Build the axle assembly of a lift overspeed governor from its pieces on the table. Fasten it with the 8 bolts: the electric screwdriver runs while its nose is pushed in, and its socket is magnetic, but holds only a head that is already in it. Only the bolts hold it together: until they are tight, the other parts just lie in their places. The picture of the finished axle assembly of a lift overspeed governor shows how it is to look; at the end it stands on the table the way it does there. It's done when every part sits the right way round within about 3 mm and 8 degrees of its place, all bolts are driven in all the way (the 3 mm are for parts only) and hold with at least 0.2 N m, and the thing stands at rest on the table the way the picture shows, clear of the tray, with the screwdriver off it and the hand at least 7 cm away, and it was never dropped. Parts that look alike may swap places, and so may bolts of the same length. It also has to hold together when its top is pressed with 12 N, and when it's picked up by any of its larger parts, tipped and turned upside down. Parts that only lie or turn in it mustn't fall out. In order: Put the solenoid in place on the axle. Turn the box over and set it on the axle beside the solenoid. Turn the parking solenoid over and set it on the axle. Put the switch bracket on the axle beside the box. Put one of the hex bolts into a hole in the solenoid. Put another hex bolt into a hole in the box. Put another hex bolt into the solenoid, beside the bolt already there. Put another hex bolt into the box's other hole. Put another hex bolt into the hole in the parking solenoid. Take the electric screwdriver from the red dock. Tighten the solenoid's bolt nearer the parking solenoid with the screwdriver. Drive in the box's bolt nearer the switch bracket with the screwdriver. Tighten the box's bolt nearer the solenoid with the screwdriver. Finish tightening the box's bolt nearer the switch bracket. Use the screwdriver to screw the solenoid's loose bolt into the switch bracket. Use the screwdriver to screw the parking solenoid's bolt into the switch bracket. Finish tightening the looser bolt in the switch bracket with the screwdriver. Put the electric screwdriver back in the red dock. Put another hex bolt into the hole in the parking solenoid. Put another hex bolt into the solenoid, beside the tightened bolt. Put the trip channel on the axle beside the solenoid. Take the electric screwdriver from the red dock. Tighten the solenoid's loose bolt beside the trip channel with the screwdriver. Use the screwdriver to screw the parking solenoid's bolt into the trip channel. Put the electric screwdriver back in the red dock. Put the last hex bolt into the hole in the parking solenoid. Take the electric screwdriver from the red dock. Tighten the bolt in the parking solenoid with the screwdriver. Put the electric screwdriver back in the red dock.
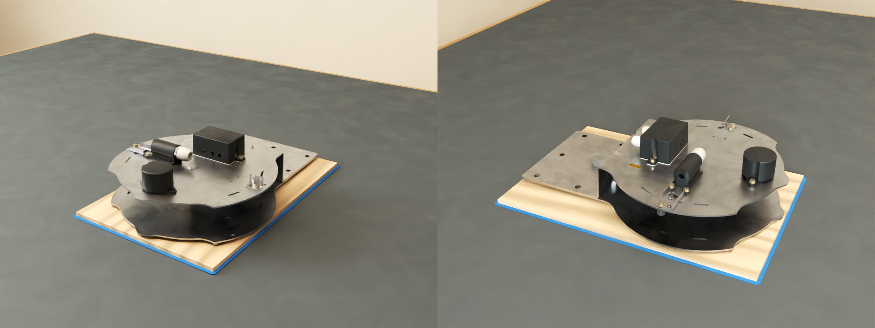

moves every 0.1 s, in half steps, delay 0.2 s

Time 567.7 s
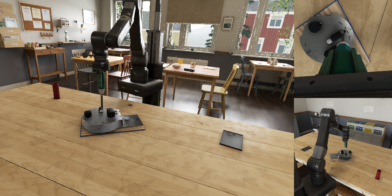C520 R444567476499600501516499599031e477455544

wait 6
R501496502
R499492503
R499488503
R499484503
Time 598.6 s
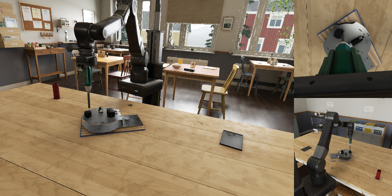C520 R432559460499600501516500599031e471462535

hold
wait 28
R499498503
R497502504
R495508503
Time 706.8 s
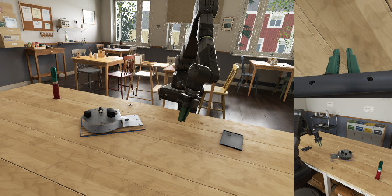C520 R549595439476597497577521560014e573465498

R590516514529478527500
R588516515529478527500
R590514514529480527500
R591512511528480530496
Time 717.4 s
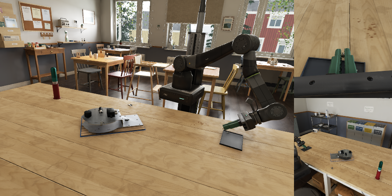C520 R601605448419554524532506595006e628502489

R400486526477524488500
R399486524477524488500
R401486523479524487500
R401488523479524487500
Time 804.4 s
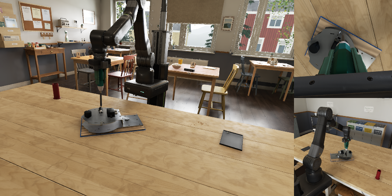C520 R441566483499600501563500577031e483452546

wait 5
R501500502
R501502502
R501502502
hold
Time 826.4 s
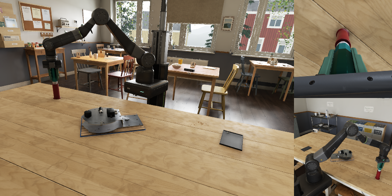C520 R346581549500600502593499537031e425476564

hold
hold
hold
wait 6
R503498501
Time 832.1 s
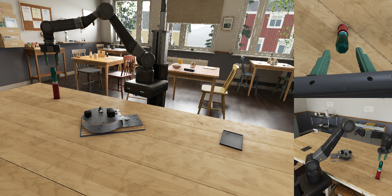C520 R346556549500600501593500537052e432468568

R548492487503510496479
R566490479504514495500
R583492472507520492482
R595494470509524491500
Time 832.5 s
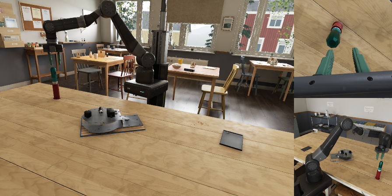C520 R354555546502600503595497532031e436465567

R602500469509524491493
R602502466509524491500
R602504466509524491500
R603506468509524491500
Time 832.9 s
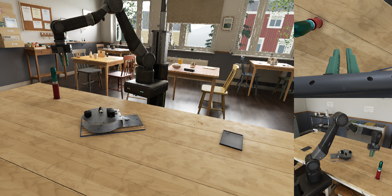C520 R374555539509599508598490515013e446458565

R603504468507524492500
R603506468507524492500
R601510467508524489500
R601512467508524489500
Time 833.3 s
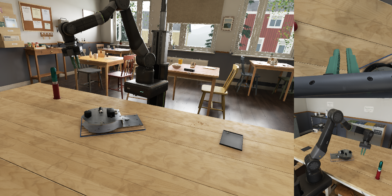C520 R396556532516598511599484496013e457453563

R601512467509524491500
R601510467507524492500
R601512467506522490500
R601512467508522489500
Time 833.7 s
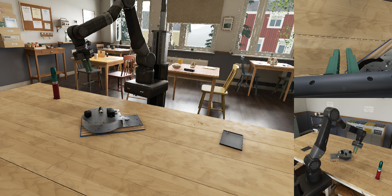C520 R417559525525596514595479477013e465450560

R600510465509524491500
R601510464507524492500
R602512466506524490500
R600514465506524490500
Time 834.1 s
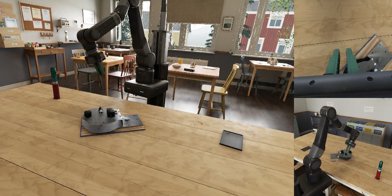C520 R439562517533593515588475460013e472449558

R600514465507524492500
R600514465507524492500
R601516464508524489500
R600516462506524490500
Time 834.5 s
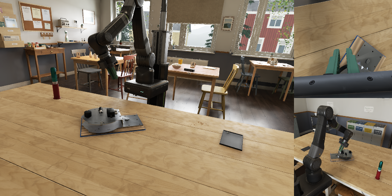C520 R460565509541590513578473444013e479448555

R599514463506524490500
R598514466506524490500
R597516464506524490500
R597518464507524492500
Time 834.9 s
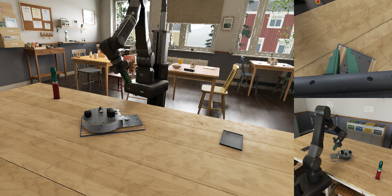C520 R482569502549587510565471429013e485449551

R599518463507524492500
R599520463506524490500
R597520464506524490500
R594518464506522490500
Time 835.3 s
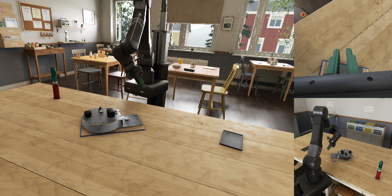C520 R503573494555583506549473418013e492450546

R596518463506522490500
R596518463506524490500
R595520461507524492500
R593520462507524492500
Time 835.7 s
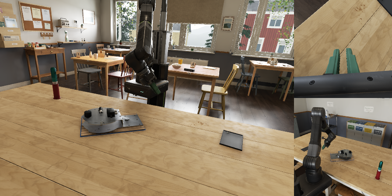C520 R524577486561579500533475409013e499454540

R594524464506524490500
R594524464506524490500
R594524464506524490500
R596522463504524491500
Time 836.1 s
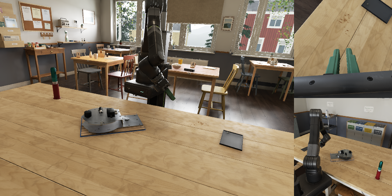C520 R545582478566575494515479403013e508458534

R596522463505524493500
R595524461507524492500
R593524462506524490500
R593524462506524490500
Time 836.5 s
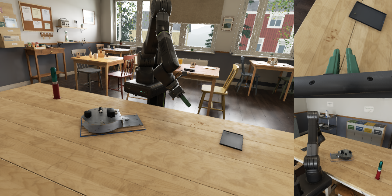C520 R566588470568572486496484401013e519464528

R591524463507524492500
R591528463505524493500
R591530463504524491500
R590534464506522490500
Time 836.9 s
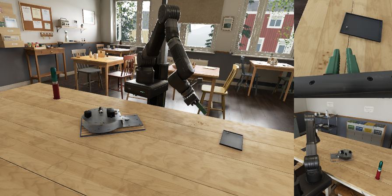C520 R586593462569569478478491403013e530471524

R584536465507522492500
R572538469505520493500
R559538474503516494500
R541538479500510496500
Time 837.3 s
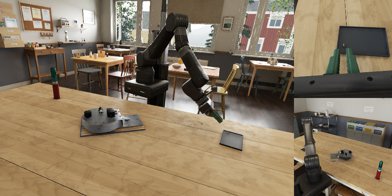C520 R605601455569566470462498407013e542482520

R527534487499506498500
R512524493
R503516498
R500508500
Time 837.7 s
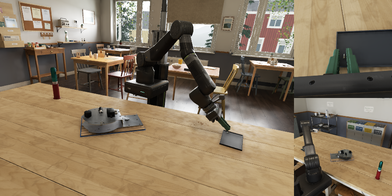C520 R614609451569565467456500410013e549491517

hold
hold
hold
hold
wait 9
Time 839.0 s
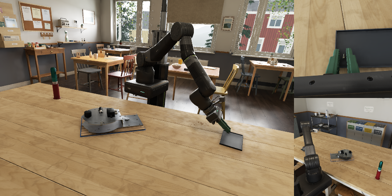C520 R614611451569564466456500410013e550493516

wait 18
R497500502
R497502502500498500500
R497504502500496500500
R497506502499496498500
R496508500499496498500
R497506499500498500500
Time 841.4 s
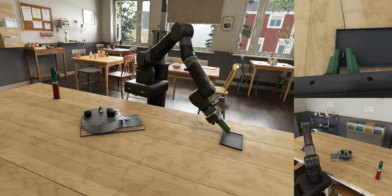C520 R614612451569564468458500409013e550494516

hold
hold
R499500503500500500497
hold
hold
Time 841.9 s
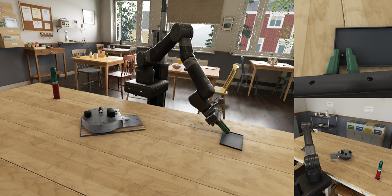C520 R613613451570564468459500409013e549495515

R499500503500500500497
hold
hold
hold
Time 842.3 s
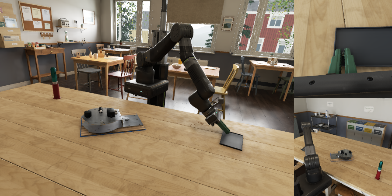C520 R613613451570564468459500409007e549495515

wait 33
R499498503500500500497
R499494503
R498488501
R494476501
R486466503
R472458504497496504500
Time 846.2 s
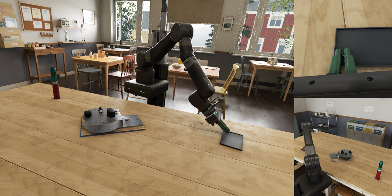C520 R613612451570564468459500409006e549494515

R457456505495490507500
R439456509491482512500
R423458511486474517500
R409464509483470519500
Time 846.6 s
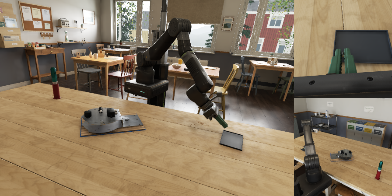C520 R608604451569565469462497408006e545487518

R401470512482470521500
R397476512482468521500
R395478513484468520500
R392482512484468520500
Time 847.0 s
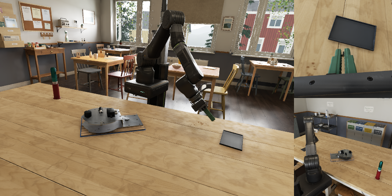C520 R589597453566571475483482403006e535477520

R392482512483468523500
R392484512483468523500
R391486510482468521500
R391488510482470521500
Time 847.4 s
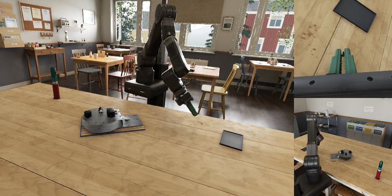C520 R566593456560578481509470405006e524471523

R391488510482470521500
R392490512482468521500
R391490510482468521500
R390490508483468523500
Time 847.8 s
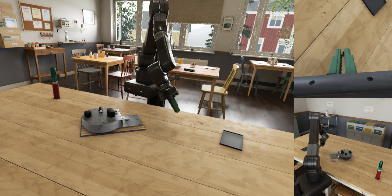C520 R543590458551584483536461415006e514466525

R390490508483468523500
R391494510482468521500
R390496508482468521500
R392496507482470521500
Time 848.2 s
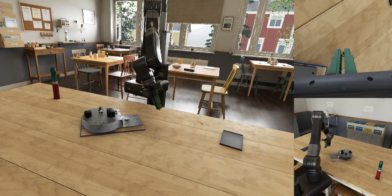C520 R519588459541589483561459432006e505462528

R394496507482470521500
R392496507482468521500
R390498508482468521500
R391500510480470522500
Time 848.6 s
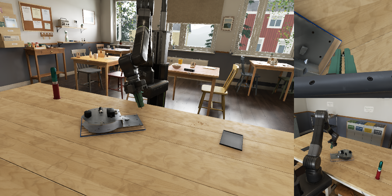C520 R496587461532592479580462454006e496461530

R393500509480470522500
R394500507483468523500
R391504506483468523500
R392506507482470521500
